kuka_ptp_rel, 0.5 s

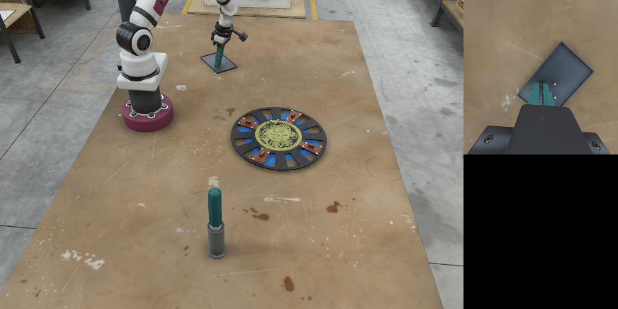R joints -55 47 100 7 43 -132, 196 355 776, -18 6 -98, 32 95 0, 6. Camera 385 -996 1563, -7 72 -69, 100 10 0

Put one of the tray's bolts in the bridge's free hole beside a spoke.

PTP_REL {A1 0.22, A2 -3.00, A3 -1.61, A4 -11.13, A5 9.15, A6 7.01}
GRIP(0.0)
